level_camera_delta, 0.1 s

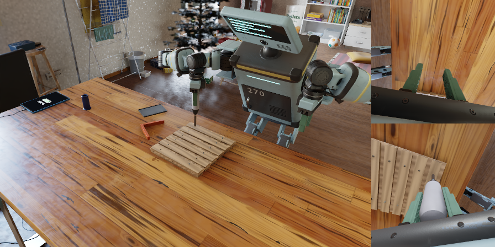R 54 641 1245, 1 100 0, 15 0 99, 37. L 443 551 879, 0 100 1, -63 1 -77, 41. Base. Camera 818, 0 53 85, 100 -1 0

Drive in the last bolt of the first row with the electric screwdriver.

R500499500500500500490 L500500500500500500500 B500500500
